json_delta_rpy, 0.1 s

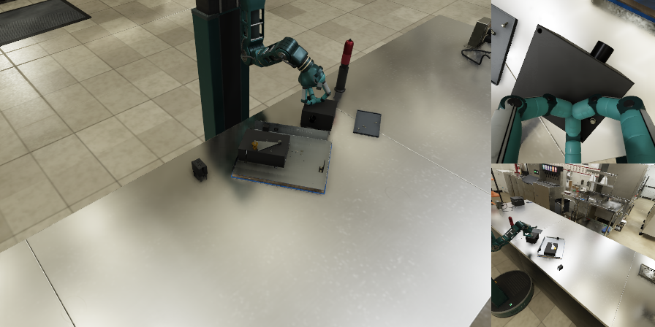R 417 16 70, 21 12 -97, -85 -48 -24, 0, tips 0 -9 135, 6 4 134, -7 4 134. Base. Camera 1154 -1002 932, -54 48 -69, 67 74 0

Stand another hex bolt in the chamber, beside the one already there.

{"arm": {"grip": 0.01, "thumb": {"thumb_x": 0.0, "thumb_y": -1.0, "thumb_z": 0.5}, "index": {"index_x": 1.5, "index_y": 0.5, "index_z": 0.0}, "middle": {"middle_x": -1.5, "middle_y": 0.5, "middle_z": 0.0}}}
